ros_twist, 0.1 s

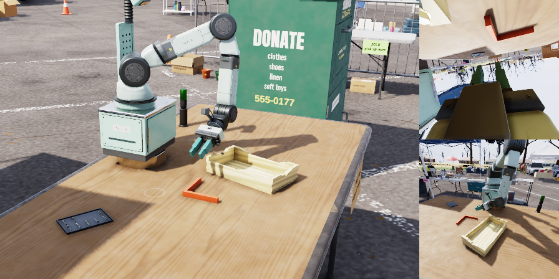R 292 -94 112, -14 -87 -48, 99 -16 0, 28. Camera 987 -1631 770, -37 87 -34, 92 39 2

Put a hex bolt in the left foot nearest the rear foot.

twist: {linear: {x: -0.031, y: -0.209, z: -0.010}, angular: {x: 0.52, y: -0.15, z: -0.97}}
gripper: {position: 0.028}
